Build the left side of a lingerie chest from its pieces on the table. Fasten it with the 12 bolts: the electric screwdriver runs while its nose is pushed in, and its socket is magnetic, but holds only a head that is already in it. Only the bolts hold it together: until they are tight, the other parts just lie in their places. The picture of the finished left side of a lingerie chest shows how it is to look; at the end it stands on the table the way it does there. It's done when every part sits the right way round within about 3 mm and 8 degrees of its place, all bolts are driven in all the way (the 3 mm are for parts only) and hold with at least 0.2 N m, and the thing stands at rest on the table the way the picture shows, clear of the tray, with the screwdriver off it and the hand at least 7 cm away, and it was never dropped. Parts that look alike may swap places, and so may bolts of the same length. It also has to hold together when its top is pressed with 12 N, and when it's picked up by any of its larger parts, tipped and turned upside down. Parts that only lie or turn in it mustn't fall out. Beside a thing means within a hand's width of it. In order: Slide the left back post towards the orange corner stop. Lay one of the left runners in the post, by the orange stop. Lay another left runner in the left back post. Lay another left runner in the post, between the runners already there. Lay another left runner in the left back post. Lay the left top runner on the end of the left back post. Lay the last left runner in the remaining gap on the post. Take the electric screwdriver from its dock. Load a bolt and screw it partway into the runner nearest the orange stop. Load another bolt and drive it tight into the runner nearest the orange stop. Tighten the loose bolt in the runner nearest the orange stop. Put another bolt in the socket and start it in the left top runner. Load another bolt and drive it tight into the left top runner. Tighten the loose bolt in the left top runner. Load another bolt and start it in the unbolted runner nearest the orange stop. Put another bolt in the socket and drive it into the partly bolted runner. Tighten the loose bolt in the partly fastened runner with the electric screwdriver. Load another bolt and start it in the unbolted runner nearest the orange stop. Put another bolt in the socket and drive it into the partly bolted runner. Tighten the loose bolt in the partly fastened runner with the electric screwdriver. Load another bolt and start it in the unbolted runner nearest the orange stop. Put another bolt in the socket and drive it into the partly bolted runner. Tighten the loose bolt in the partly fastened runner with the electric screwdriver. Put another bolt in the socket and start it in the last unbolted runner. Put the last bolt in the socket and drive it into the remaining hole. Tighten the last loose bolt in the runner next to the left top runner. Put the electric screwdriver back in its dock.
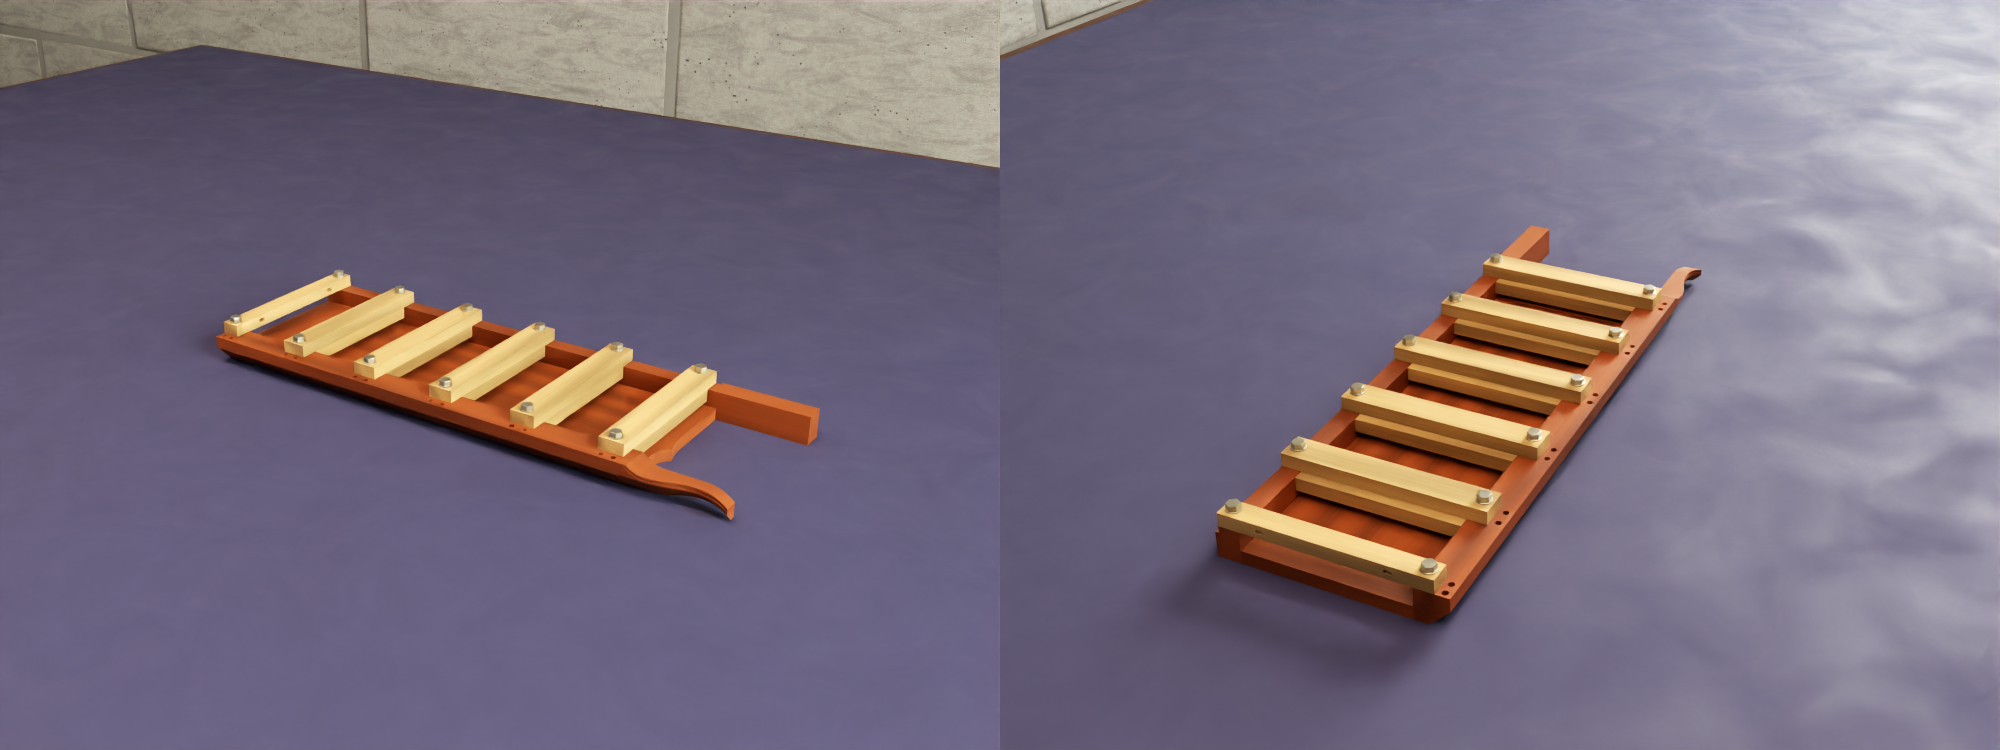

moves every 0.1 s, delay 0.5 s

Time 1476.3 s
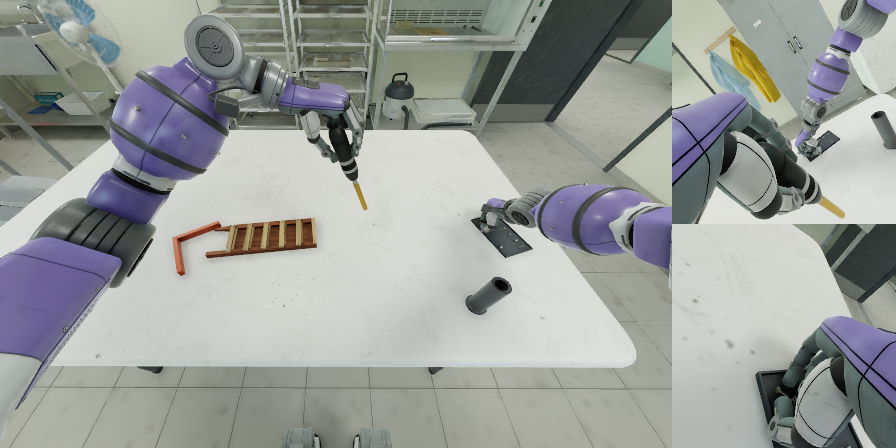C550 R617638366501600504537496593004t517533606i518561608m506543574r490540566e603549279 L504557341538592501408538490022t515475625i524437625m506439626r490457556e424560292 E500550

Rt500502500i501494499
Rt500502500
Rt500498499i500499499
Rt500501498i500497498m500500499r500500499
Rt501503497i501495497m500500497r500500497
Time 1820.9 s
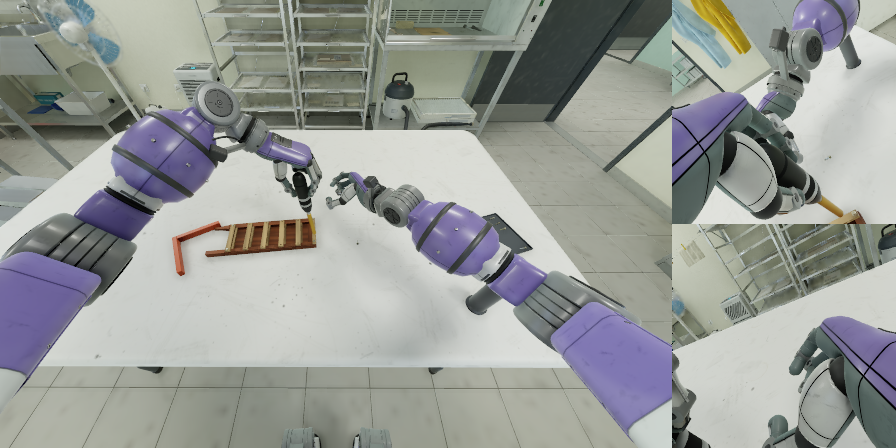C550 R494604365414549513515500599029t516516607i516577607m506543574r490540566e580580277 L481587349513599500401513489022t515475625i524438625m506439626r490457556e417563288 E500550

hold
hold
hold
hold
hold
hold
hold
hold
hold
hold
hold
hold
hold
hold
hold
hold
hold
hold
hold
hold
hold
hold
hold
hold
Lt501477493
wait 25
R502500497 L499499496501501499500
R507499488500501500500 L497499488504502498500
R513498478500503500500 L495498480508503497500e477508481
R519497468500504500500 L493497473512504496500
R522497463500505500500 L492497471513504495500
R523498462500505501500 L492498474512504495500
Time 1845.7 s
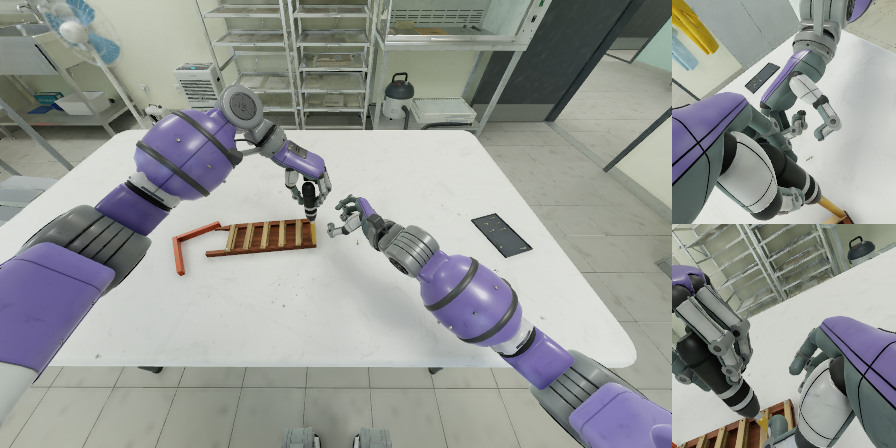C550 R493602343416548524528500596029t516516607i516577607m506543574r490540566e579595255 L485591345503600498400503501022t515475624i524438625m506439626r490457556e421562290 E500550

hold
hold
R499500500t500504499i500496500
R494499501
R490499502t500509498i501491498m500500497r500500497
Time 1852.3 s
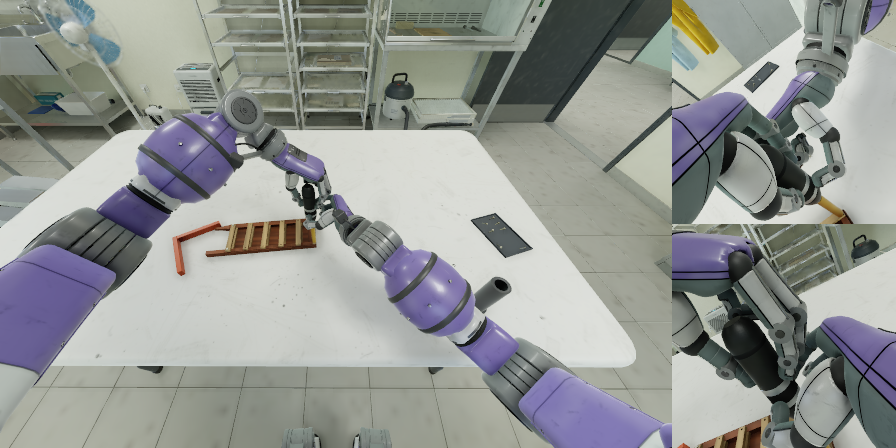C550 R483604346416548525528500596014t519527606i519567607m506545563r490543556e569598258 L485593345503600498400503501022t514476624i523439625m506439625r490457556e421563290 E500550

R500501502 L500497500
R500501501t500520491 L500497500
Ri502483492
hold
hold
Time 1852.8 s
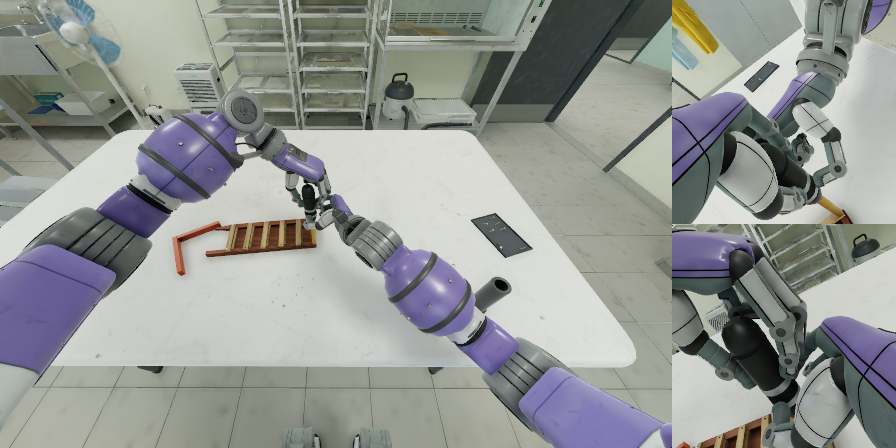C550 R483603346416548525528500596014t519527606i519567606m506545563r490543556e569598259 L485593345503600498400503501022t516476624i523438625m506440625r490457556e421562290 E500550

R499502501500500500500i500483491
hold
hold
hold
hold
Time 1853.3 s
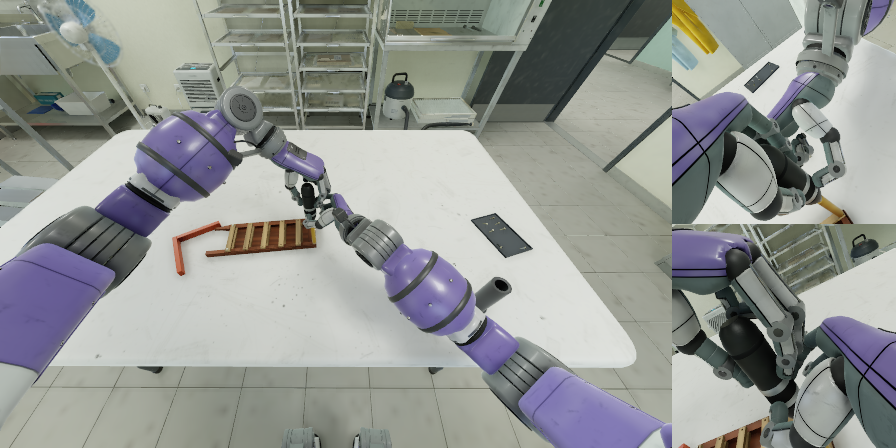C550 R483603346416548525529501596014t520527606i521566607m506545563r490543556e569598259 L485592345503600498400503501022t515476624i524438625m506440625r490457556e421562290 E500550

Lt502477494
hold
Rt501521490
Lt502476493
hold
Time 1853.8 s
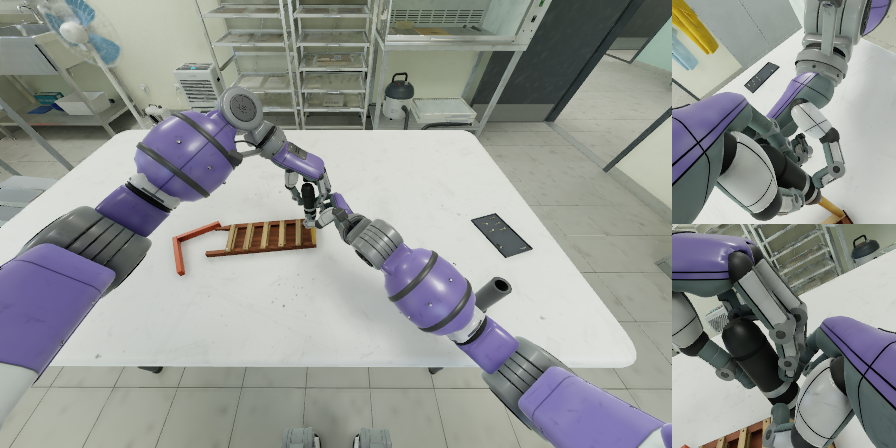C550 R483602346416548525528500596014t518527607i517566606m506545563r490543556e569598259 L485592345503600498400503501022t515476624i524438625m506439626r490457556e421562290 E500550

hold
hold
hold
Lt503476493
hold
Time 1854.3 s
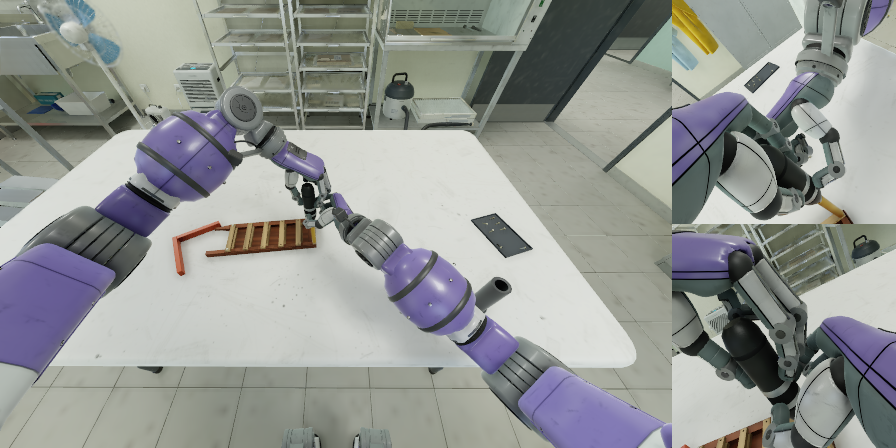C550 R483602346416548525528500596014t518527607i517566606m506545563r490543556e569598259 L485592345503600498400503501022t515476625i524438625m506439626r490457556e421562290 E500550

Li499507498
Ri503483492
Rt500521489
hold
hold
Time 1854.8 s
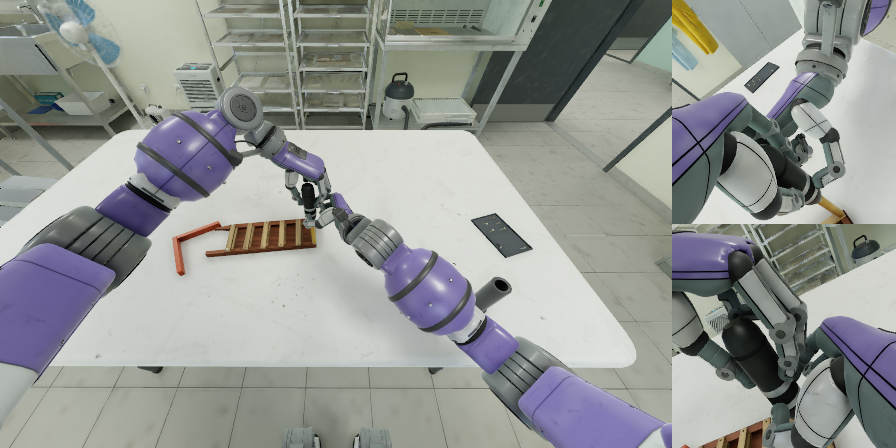C550 R483602346416548525528500596014t518527607i517566606m506545563r490543556e569598259 L485592345503600498400503501022t515476625i524438625m506439626r490457556e421562290 E500550

hold
hold
hold
hold
hold
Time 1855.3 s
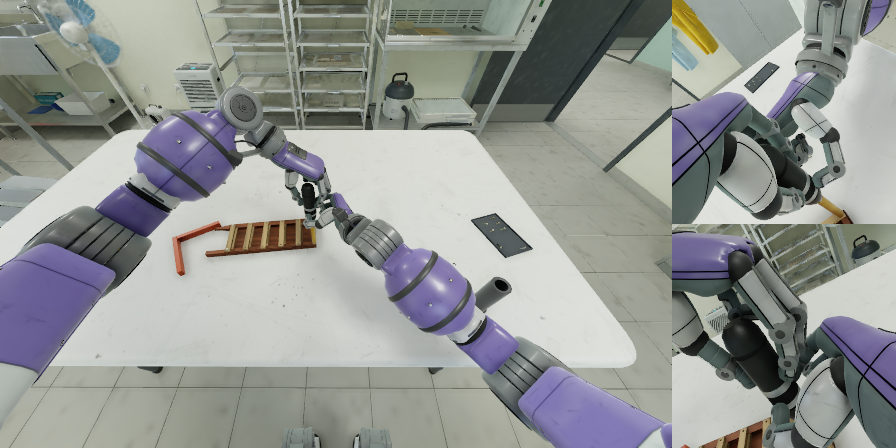C550 R483602346416548525528500596014t518527607i517566607m506545563r490543556e569598259 L485592345503600498400503501022t515476625i524438625m506439626r490457556e421562290 E500550

hold
hold
hold
hold
hold
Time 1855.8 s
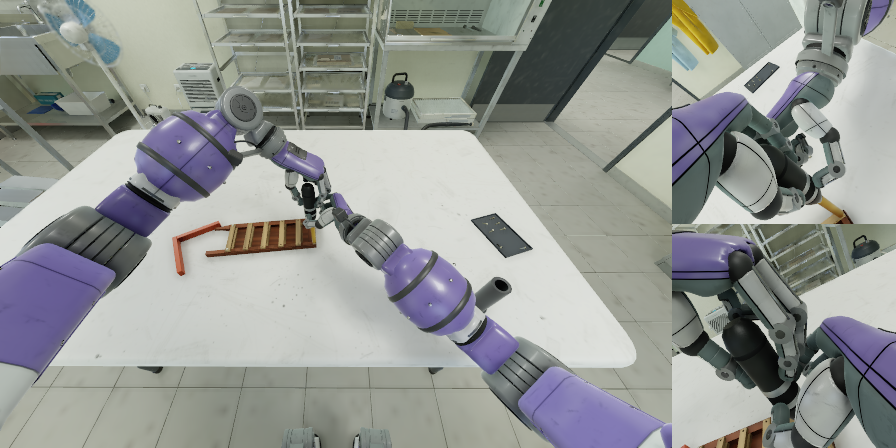C550 R483602346416548525528500596014t518527607i517566607m506545563r490543556e569598259 L485592345503600498400503501022t515476625i524438625m506439626r490457556e421562290 E500550

hold
hold
hold
hold
hold
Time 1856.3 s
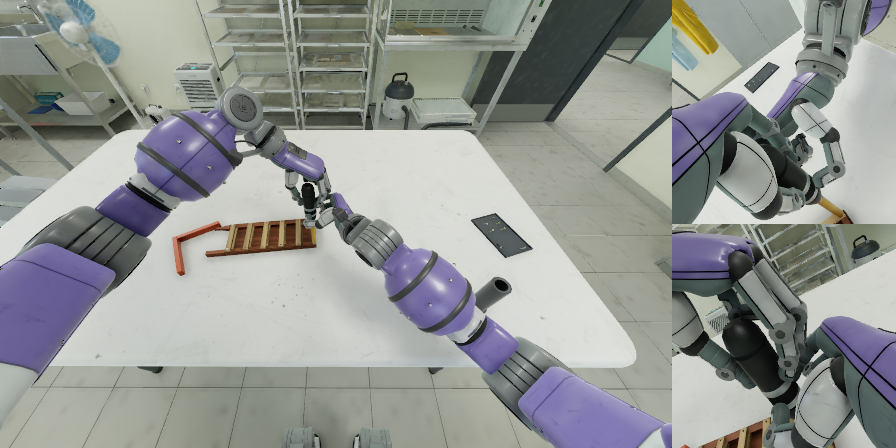C550 R483602346416548525528500596014t518527607i517566607m506545563r490543556e569598259 L485592345503600498400503501022t515476625i524438625m506439626r490457556e421562290 E500550

hold
hold
hold
Rt499521489
hold
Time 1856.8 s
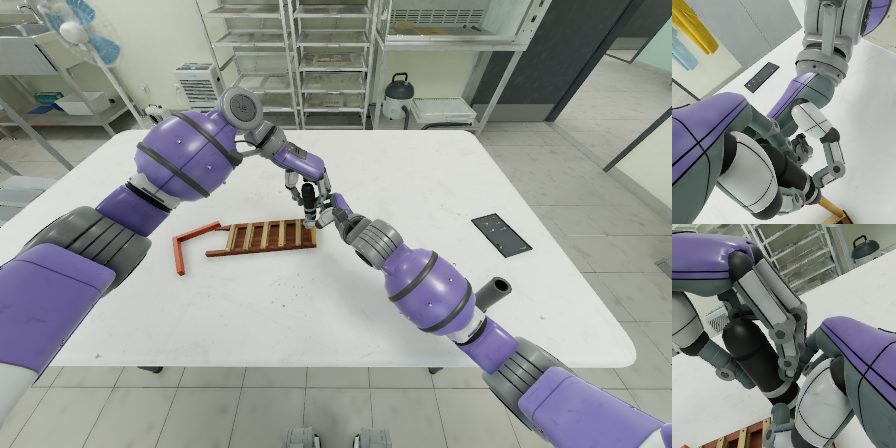C550 R483602346416548525528500596014t518527607i517566607m506545563r490543556e569598259 L485592345503600498400503501022t515476625i524438625m506439626r490457556e421562290 E500550

R500504501
hold
hold
hold
hold
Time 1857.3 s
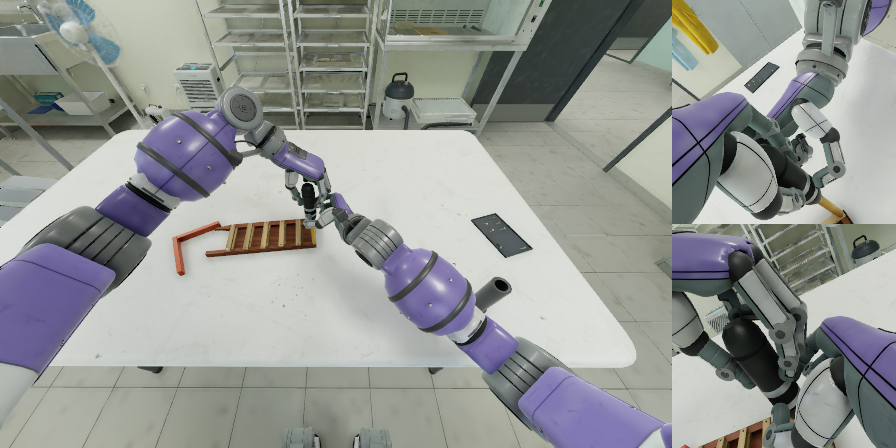C550 R483602346416548525528500596014t517527607i517567607m506545563r490543556e569598259 L485592345503600498400503501022t515476625i524438625m506439626r490457556e421562290 E500550

hold
hold
hold
hold
hold
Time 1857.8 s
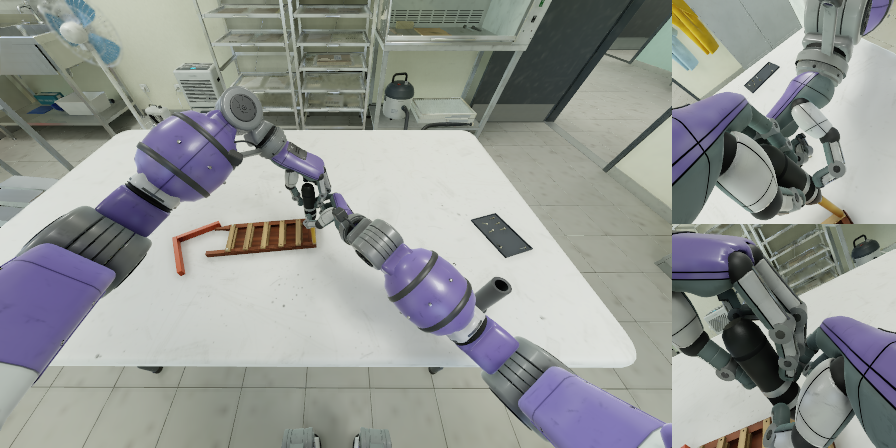C550 R483602346416548525528500596014t517527607i517567607m506545563r490543556e569598259 L485592345503600498400503501022t515476625i524438625m506439626r490457556e421562290 E500550

hold
hold
hold
hold
hold
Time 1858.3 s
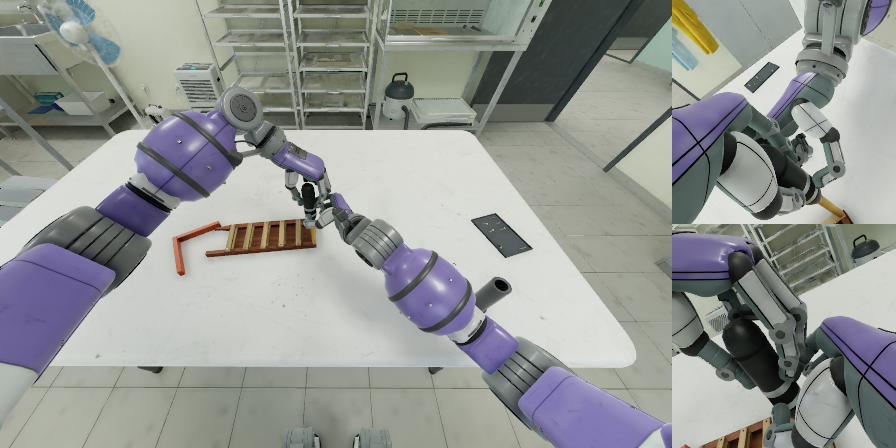C550 R483602346416548525528500596014t517527607i517567607m506545563r490543556e569598259 L485592345503600498400503501022t515476625i524438625m506439626r490457556e421562290 E500550

hold
hold
hold
hold
hold
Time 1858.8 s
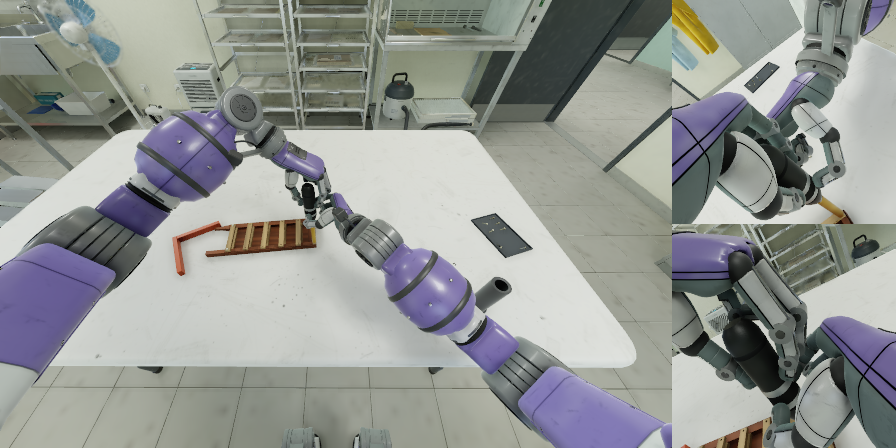C550 R483602346416548525528500596014t517527607i517567607m506545563r490543556e569598259 L485592345503600498400503501022t515476625i524438625m506439626r490457556e421562290 E500550

hold
hold
hold
hold
hold
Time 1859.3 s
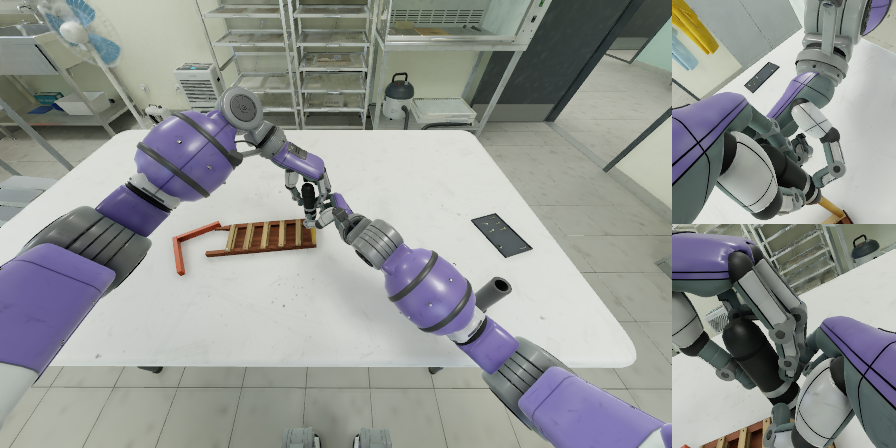C550 R483602346416548525528500596014t517527607i517567607m506545563r490543556e569598259 L485592345503600498400503501022t515476625i524438625m506439626r490457556e421562290 E500550

hold
hold
hold
Lt502476493
hold
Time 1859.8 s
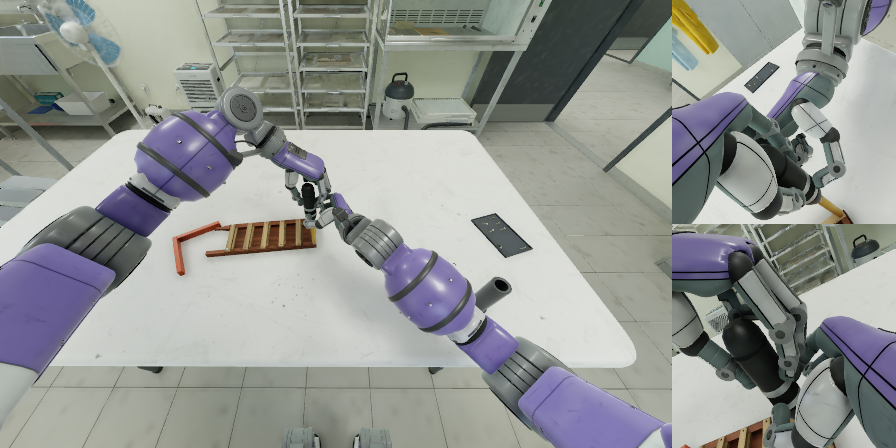C550 R483602346416548525528500596014t517527607i517567607m506545563r490543556e569598259 L485592345503600498400503501022t515476625i524438625m506439626r490457556e421562290 E500550

hold
hold
hold
hold
Rt498521488
